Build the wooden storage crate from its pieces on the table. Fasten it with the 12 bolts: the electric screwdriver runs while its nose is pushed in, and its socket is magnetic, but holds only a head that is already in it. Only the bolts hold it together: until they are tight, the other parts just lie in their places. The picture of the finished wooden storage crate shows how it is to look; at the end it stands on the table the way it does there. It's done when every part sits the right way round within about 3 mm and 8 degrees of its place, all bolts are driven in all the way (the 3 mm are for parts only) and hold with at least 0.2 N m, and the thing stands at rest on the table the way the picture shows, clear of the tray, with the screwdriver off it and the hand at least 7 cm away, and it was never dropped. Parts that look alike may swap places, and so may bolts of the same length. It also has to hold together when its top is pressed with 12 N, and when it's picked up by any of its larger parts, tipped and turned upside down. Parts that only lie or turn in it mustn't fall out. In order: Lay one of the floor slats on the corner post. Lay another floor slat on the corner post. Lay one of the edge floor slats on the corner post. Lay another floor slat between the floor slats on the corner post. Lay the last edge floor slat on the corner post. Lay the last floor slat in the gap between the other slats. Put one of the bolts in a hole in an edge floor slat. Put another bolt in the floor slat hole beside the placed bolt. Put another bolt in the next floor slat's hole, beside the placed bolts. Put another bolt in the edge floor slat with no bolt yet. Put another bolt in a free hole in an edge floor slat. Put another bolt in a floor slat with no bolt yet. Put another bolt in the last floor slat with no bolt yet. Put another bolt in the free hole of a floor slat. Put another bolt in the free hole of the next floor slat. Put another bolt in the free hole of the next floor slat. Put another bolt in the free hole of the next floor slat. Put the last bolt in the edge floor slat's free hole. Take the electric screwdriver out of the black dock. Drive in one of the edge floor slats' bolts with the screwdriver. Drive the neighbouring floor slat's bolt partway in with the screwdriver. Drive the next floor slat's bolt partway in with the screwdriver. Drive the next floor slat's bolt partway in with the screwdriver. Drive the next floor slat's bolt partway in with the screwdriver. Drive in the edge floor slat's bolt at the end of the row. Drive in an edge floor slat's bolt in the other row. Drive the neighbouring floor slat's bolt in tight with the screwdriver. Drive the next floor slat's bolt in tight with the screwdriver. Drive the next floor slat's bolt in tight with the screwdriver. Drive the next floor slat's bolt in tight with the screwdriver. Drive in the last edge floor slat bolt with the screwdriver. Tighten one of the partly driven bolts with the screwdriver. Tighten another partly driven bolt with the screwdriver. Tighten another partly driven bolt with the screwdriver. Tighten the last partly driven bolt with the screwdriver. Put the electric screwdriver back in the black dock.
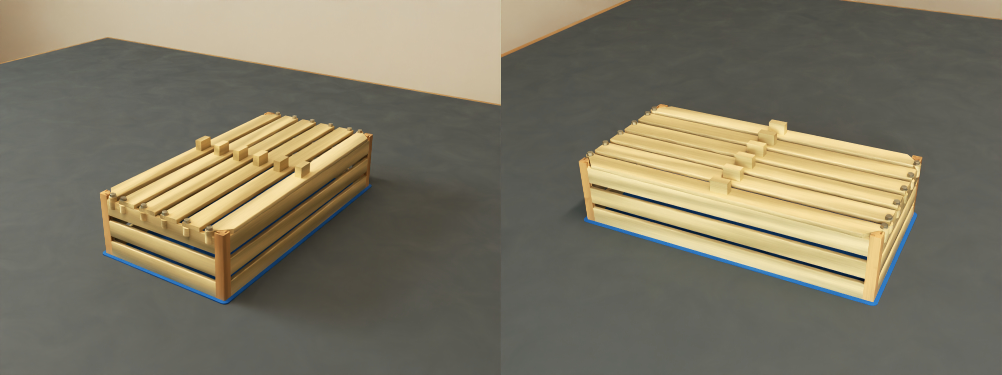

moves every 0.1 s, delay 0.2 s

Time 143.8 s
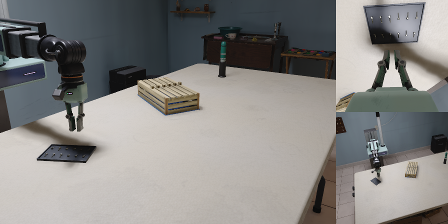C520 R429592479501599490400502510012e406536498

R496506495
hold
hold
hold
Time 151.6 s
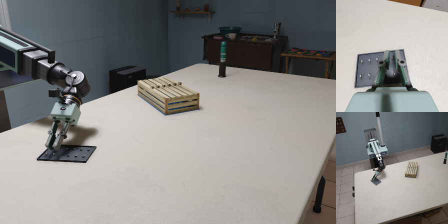C520 R418600464486556418402501518012e402561520

R500506500
R500506500
R500505500
R500504500
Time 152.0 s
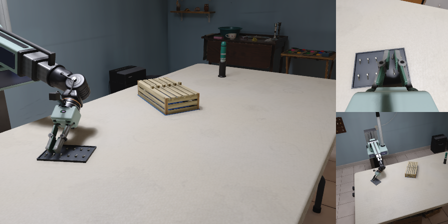C520 R418602464486556418402501518012e402562520

R500503500
R500502500
hold
R500501500500500500488
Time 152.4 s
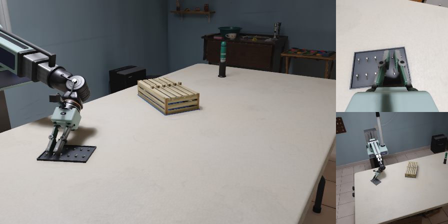C520 R418604464486556418402501518012e402563520

hold
hold
hold
hold
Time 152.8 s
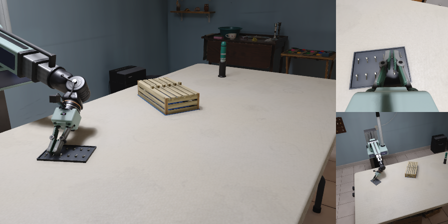C520 R418604464486556418402501518006e402564520

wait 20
R500497500
R500492500
R502485502501499500500
R506478506504498499500
R515474514508497498500
R525473524511496498500
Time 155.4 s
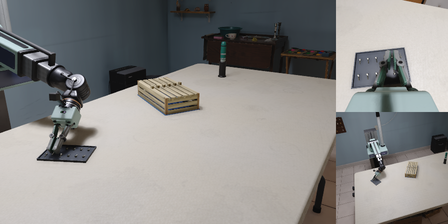C520 R418601464486556419401501517006e402560520

R535476532513495498500
R542480537515494498500
R547483540517493498500
R550485542518493498500
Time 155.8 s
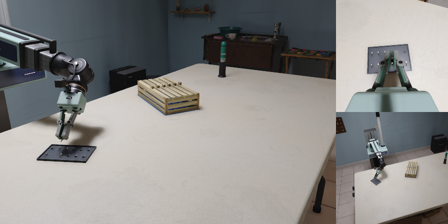C520 R427592473491567426401501513006e408547524

R552488543518493498500
R553491544518493498500
R553493544518493499500
R553494544518493499500
